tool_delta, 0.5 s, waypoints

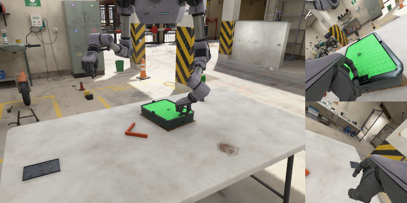R -339 321 1228, -1 100 -9, -17 -9 -98, 18, tips 15 23 124, 22 69 125, 5 44 74, -11 40 66, -27 38 60. L 172 561 1215, -7 99 8, 82 10 -57, 0, tips 16 -37 108, 22 -55 109, 5 -45 64, -12 -42 57, -28 -39 52. Base. Camera 641, 0 37 93, 100 1 0

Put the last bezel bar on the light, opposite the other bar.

R500500500t500500500i500500500m500500499r500499500l500500500 L501502513501499503501t501496498i500504498m500500501r500500500l500500500
